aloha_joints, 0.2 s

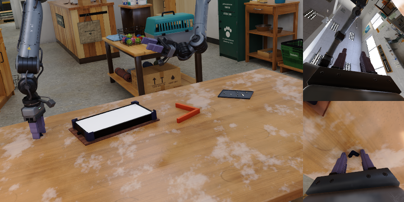R joints -2 49 -72 36 -12 12 -157, 73 -596 12, 0 0 -100, 80 -61 0, 43. L joints -7 13 -51 59 -61 56 -16, 117 -84 292, 8 -93 36, 92 -6 -38, 42. Torso joints 727. Base. Camera 1448 -786 583, -83 43 -35, 49 87 -10
[-0.119, 0.235, -0.891, 1.026, -1.058, 0.981, -0.284, 0.45, -0.033, 0.850, -1.260, 0.623, -0.201, 0.209, -2.741, 0.46, 0.727, 0.000, 0.000, 0.000]

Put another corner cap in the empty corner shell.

[-0.119, 0.235, -0.891, 1.026, -1.058, 0.982, -0.285, 0.45, -0.033, 0.851, -1.260, 0.624, -0.201, 0.209, -2.741, 0.44, 0.727, 0.000, 0.000, 0.000]
